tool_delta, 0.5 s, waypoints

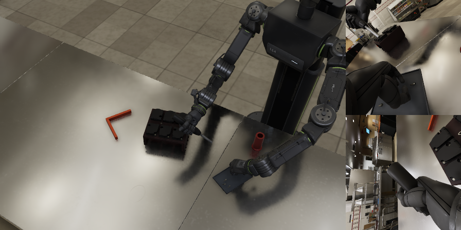R 48 1101 841, -6 -25 -97, -76 64 -12, 0, tips 30 55 86, 16 30 59, 5 28 59, -7 25 56, -18 25 53. L 279 1311 787, 6 99 11, 86 0 -51, 2, tips 14 -29 90, 15 -50 92, 6 -36 62, -9 -34 55, -18 -33 50. Base. Camera 1326, 0 76 65, 100 0 0

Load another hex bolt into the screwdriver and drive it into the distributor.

R500500500500500500500t498504497i502508488m500509489r499512487l500510483 L511503507499500508498t501498499i501503499m500500498r500500498l500500498 B500501499
